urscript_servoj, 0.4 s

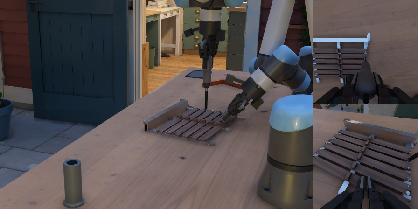R joints 56 26 139 198 115 -146, 307 1 39, 63 18 -76, 26 -97 -1, 6. L joints 44 20 89 110 90 36, 410 -107 192, 1 0 -100, -14 -99 0, 34. Camera 13 1418 513, 35 -89 -29, -93 -37 1
servoj([0.9778, 0.4511, 2.4329, 3.4606, 2.0133, -2.5533]) # right
rq_move(237) # right
servoj([0.7712, 0.3548, 1.5547, 1.9135, 1.5696, 0.6275]) # left
rq_move(154) # left

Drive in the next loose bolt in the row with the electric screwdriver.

servoj([0.9752, 0.4583, 2.4331, 3.4652, 2.0096, -2.5545]) # right
rq_move(231) # right
servoj([0.7685, 0.3612, 1.5576, 1.9129, 1.5643, 0.6248]) # left
rq_move(183) # left
